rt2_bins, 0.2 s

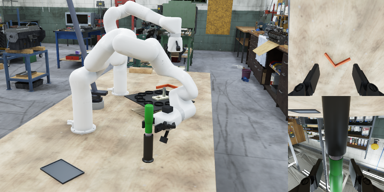R 451 -538 147, -49 -87 0, 87 -49 0, 58. L 430 441 260, 0 -1 -100, -94 -34 0, 70. Camera 630 -1581 596, -19 94 -29, 98 21 2

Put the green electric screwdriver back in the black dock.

0 137 144 129 128 128 128 67 128 128 128 128 128 128 54
